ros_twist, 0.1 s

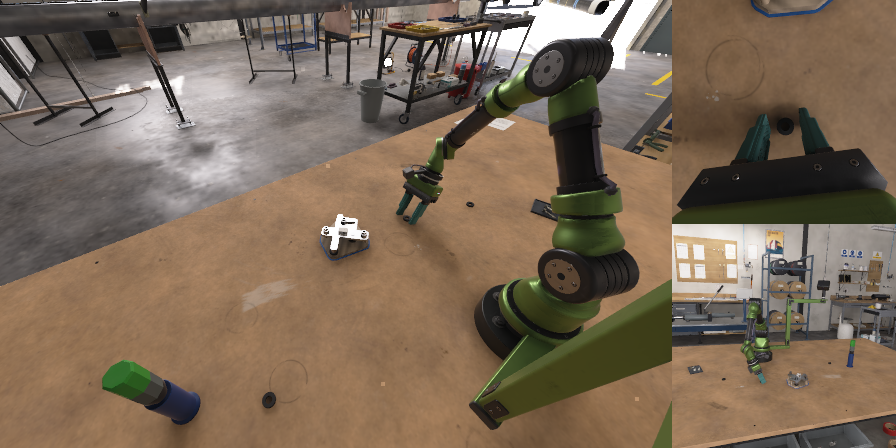R 379 -67 17, 0 43 -90, 100 -1 0, 42. Camera 46 452 550, 57 -42 -70, -59 -80 0

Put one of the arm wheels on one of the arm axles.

twist: {linear: {x: 0.000, y: 0.001, z: 0.005}, angular: {x: 0.01, y: 0.01, z: -0.04}}
gripper: {position: 0.035}
